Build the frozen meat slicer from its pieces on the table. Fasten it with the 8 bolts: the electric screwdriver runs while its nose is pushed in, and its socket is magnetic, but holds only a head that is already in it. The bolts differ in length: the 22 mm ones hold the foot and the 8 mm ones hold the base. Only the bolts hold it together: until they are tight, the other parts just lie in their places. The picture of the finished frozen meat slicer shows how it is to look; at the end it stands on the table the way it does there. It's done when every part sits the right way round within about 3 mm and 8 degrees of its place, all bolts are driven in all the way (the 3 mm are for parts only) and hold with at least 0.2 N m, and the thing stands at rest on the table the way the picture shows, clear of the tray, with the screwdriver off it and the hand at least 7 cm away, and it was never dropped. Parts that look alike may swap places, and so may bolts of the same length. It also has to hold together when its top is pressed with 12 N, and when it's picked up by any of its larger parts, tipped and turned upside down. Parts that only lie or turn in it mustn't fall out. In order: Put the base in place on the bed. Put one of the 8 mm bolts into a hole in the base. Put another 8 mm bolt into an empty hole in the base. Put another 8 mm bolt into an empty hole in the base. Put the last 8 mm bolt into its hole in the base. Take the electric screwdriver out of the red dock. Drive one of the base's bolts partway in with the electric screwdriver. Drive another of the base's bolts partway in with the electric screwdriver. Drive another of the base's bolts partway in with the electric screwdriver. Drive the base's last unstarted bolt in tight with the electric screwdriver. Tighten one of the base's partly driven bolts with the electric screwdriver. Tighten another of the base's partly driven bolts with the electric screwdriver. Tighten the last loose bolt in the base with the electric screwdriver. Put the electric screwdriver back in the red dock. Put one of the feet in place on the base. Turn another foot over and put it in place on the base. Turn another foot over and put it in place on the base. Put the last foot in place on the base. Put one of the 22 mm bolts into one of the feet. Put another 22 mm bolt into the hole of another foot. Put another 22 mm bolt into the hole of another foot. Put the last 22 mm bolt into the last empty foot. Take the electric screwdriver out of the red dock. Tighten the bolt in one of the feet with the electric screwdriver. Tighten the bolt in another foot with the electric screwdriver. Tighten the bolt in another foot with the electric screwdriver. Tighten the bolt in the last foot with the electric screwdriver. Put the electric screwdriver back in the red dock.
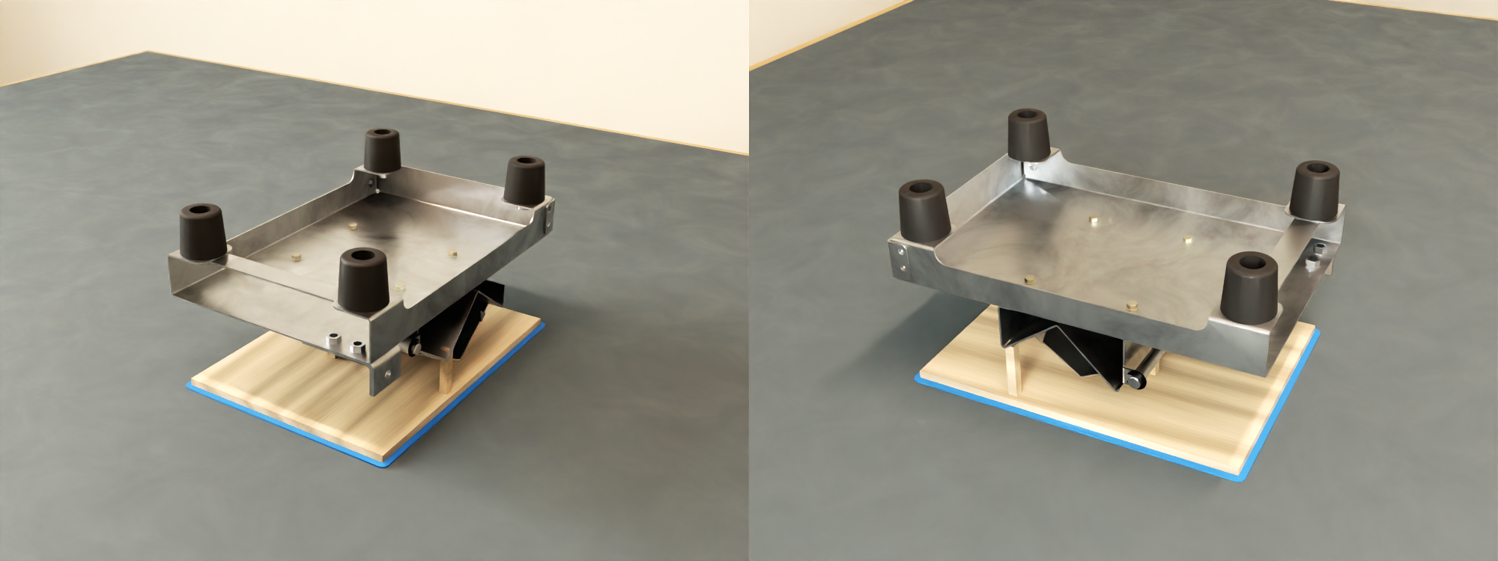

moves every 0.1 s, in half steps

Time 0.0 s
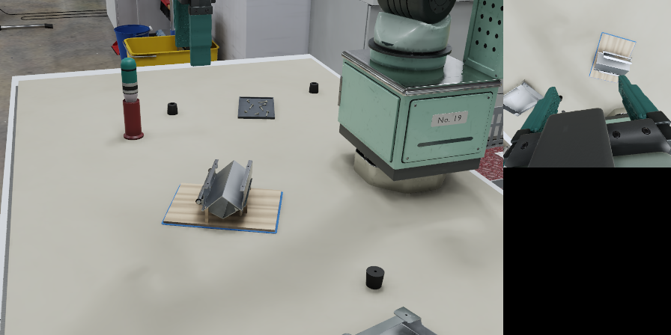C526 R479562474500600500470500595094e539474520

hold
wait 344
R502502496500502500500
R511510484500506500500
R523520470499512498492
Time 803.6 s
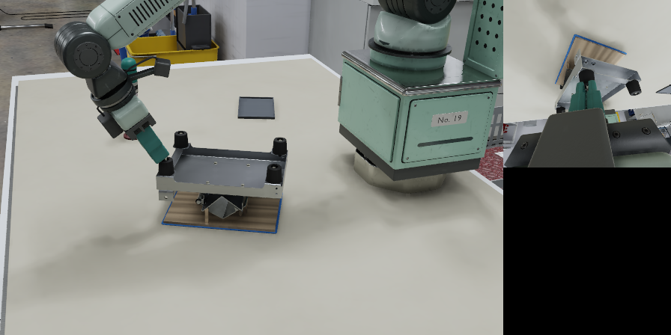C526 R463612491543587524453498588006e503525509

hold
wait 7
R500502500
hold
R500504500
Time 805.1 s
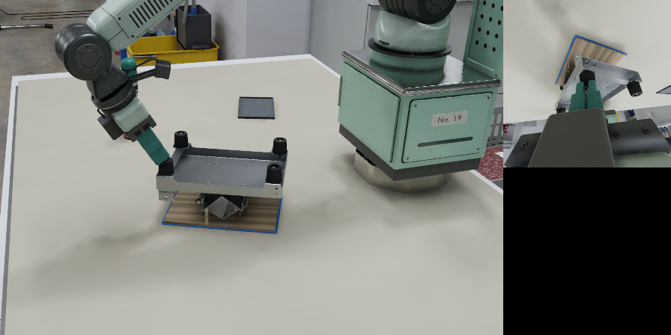C526 R463613491543587524453498588006e503525509

hold
hold
hold
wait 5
R500502500
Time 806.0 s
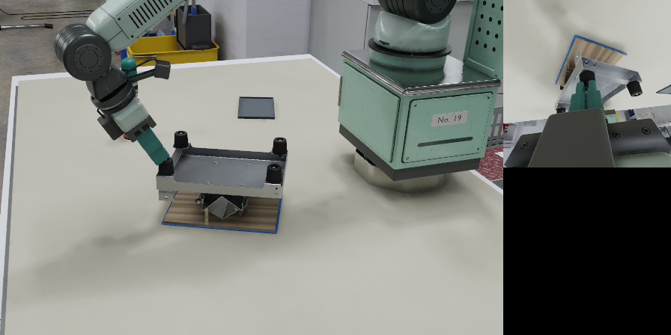C526 R463613491543587525453498588006e503526509

R500500500
R500498500
R500496500
R500496500
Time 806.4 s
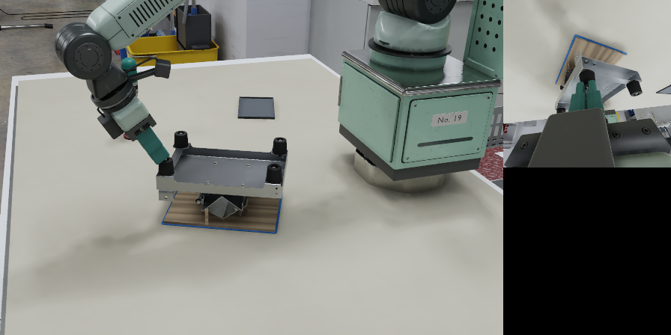C526 R463613491543587524453498588006e503525509

hold
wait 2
Re496498508
hold
hold
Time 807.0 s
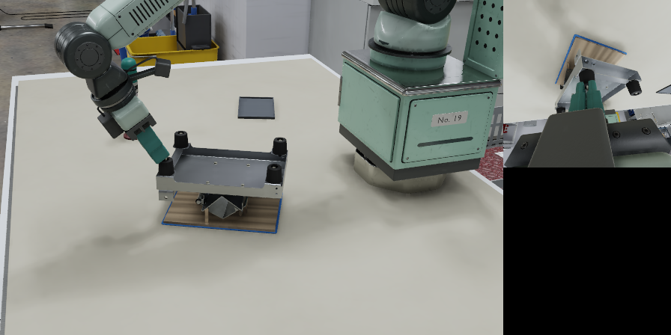C526 R463612491543587524454498589006e502525510

hold
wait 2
R500498497
hold
hold
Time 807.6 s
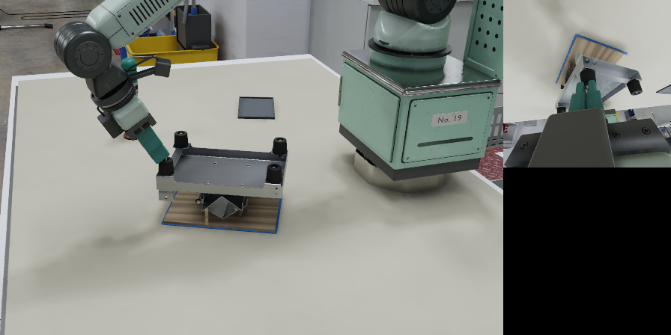C526 R463612491543587524453498588006e502525510

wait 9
R500502500
hold
R500504500
hold
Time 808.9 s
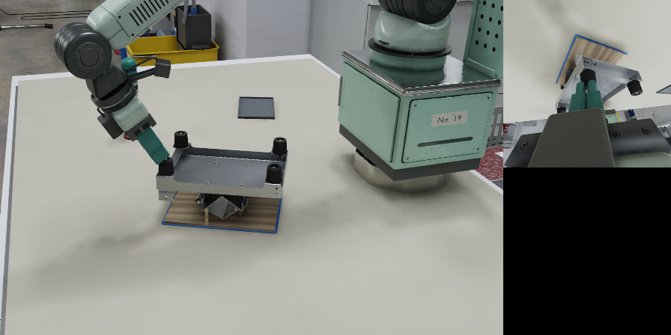C526 R463613491543587524453498588006e502525510

R500504500
hold
R500502500
R500504500
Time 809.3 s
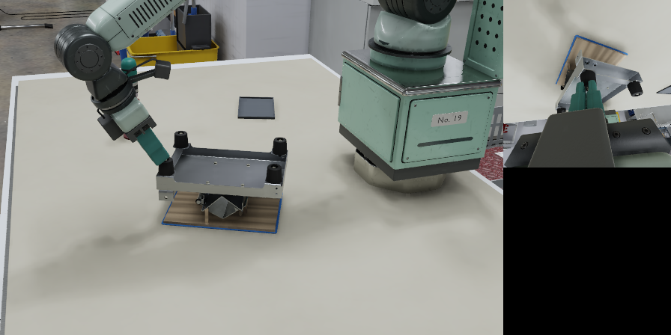C526 R463613491543587524453498588006e502526510

hold
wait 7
R500502500
R500500500
R500498500
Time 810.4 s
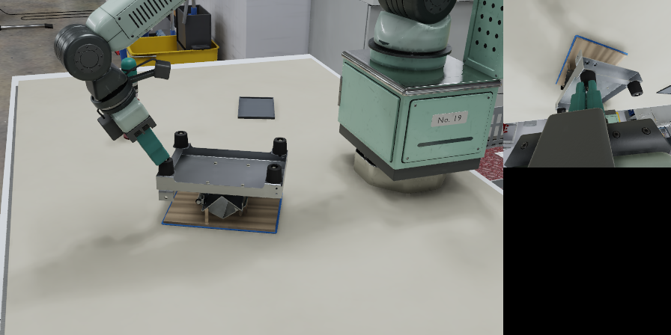C526 R463613491543587524453498588006e502526510

R500496500
R500496500
hold
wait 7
R500500503
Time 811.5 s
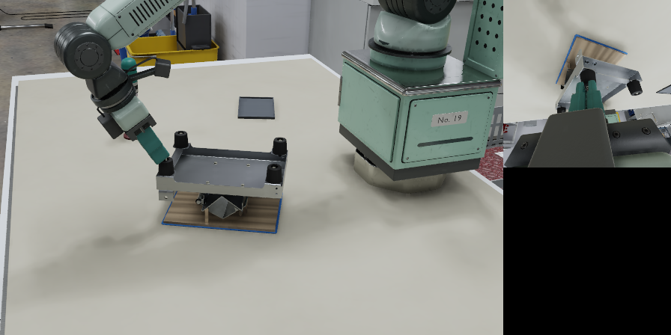C526 R463612491543587524453498588006e502525510

hold
R500498503
R500498503
R498498504
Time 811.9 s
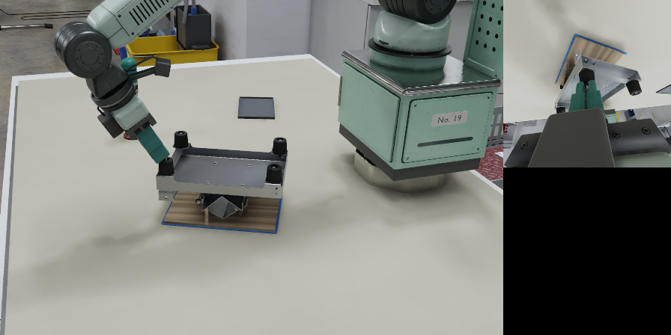C526 R463612491543587524453498588006e502525510

hold
hold
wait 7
R500502500
hold
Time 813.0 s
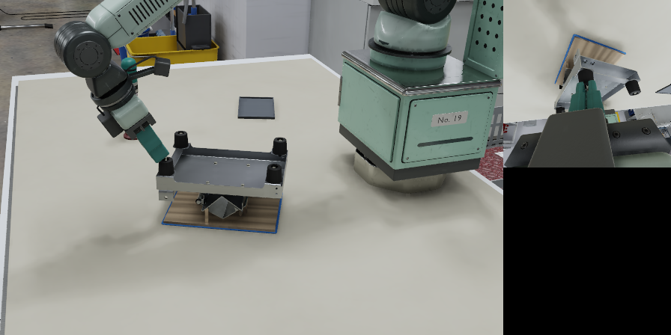C526 R462612492543587524453498588006e502525510

R500504500
hold
R500504500
hold
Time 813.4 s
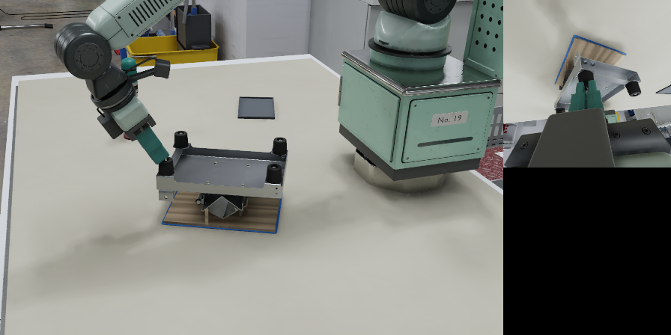C526 R462613492543587524453498588006e502525510

R500504500
hold
R500504500
hold
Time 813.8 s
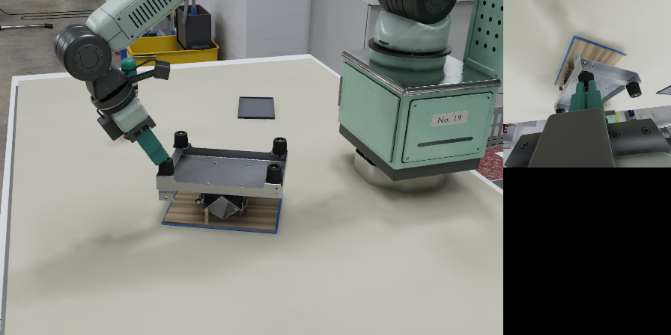C526 R462614492543587524453498588006e502526510

R500502500
hold
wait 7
R500502500500500500514
R500502500500500500503
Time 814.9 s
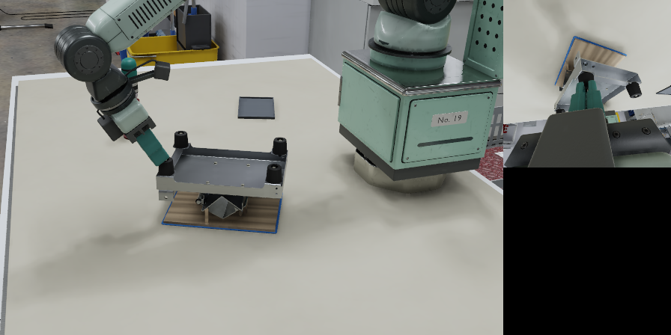C526 R462614492543587524453498588006e502526510

R500500500500500500506
hold
hold
hold
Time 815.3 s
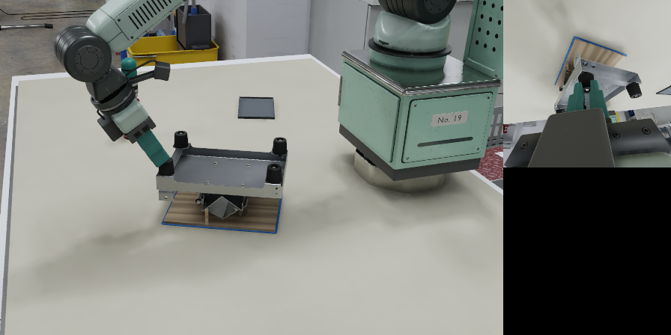C526 R462614492543587524453498588012e502526510

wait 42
R499490506
R496476515500500503508
R488468534496500505500
R480470557496500508517
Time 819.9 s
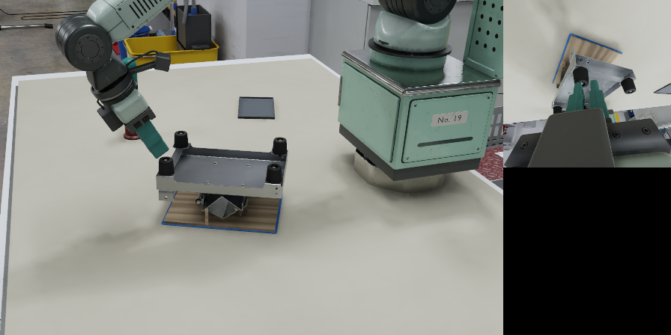C526 R461610495541588524453498588019e503521512

R474474579494500512500
R473476588492500513516
R472476593492500513500
R471478594494500512510
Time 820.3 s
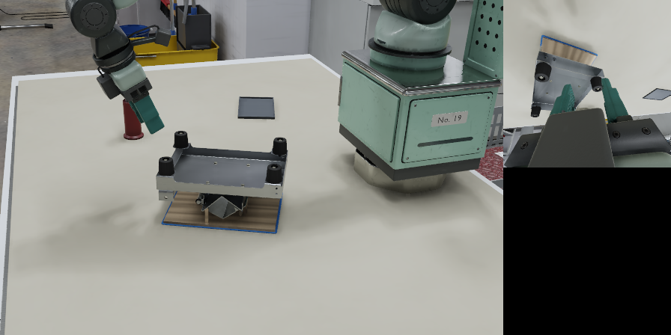C526 R456605513533592519454498589045e503509523

R472478596494500512500
R472478593492500513509
R471478594492500513500
R470476597492500513508
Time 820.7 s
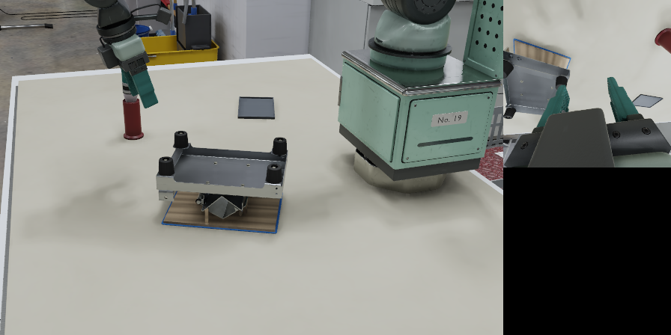C526 R449600534524596514454498589062e504501535

R472476593492500513500
R470476597492500513500
R468478594492500513500
R468478597492500513500
